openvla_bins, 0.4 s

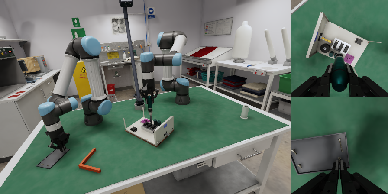R -504 312 846, 8 92 38, 40 -38 83, 2. L 27 21 908, 7 93 37, -96 -4 28, 30. Camera 1360, -8 -92 -38

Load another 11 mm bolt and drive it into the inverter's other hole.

128 130 129 128 128 128 0 128 128 128 128 128 128 59
